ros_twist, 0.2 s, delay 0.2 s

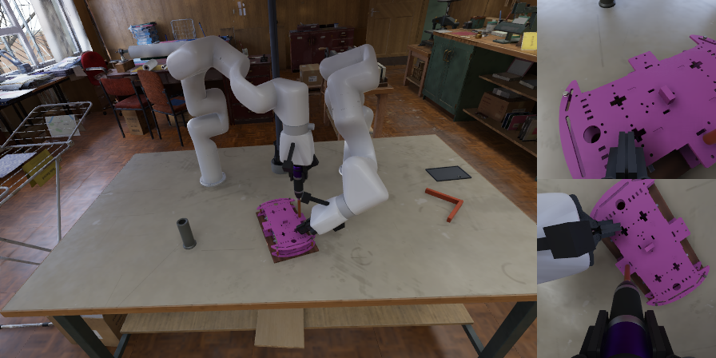R 410 55 235, 0 2 -100, -35 -94 -2, 31. L 495 66 76, -14 -76 -63, -98 19 -1, 0. Camera 1165 10 724, -83 -6 -55, -2 100 -8

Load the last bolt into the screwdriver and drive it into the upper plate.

right_twist: {linear: {x: -0.005, y: 0.000, z: 0.042}, angular: {x: 0.00, y: 0.00, z: 0.00}}
right_gripper: {position: 0.000}
left_twist: {linear: {x: -0.003, y: -0.001, z: 0.001}, angular: {x: -0.01, y: 0.00, z: 0.00}}
left_gripper: {position: 0.000}
